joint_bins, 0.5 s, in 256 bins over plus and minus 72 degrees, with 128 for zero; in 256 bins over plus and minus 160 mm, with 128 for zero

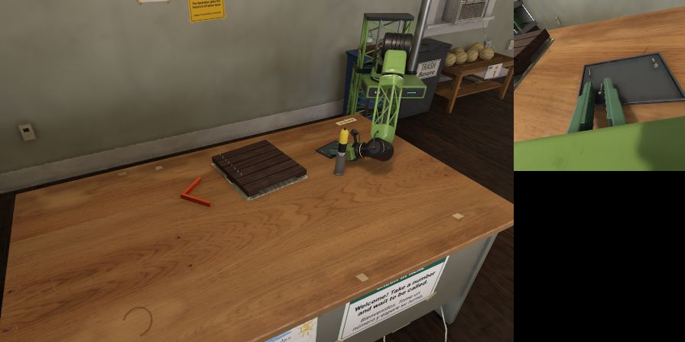R joints 16 65 77 -57 86 -34, 844 -429 15, -60 -70 -39, -76 65 0, 17. Torso joints 569. Base. Camera 2298 -717 876, -83 -4 -56, -4 100 -1

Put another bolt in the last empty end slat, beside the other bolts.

128 128 128 128 128 128 33 128 128 128 128
